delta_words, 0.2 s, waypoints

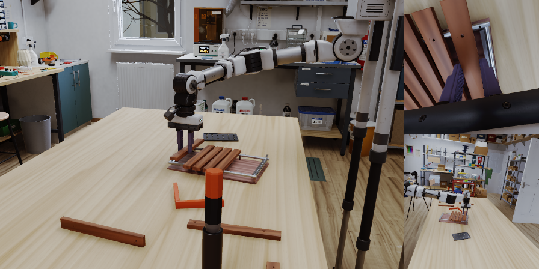R -52 429 1242, 0 100 0, -92 0 39, 25. Base. Camera 494, 0 29 96, 100 -1 0

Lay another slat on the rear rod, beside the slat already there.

R down 4 tipaway 0 close 25 B500500500
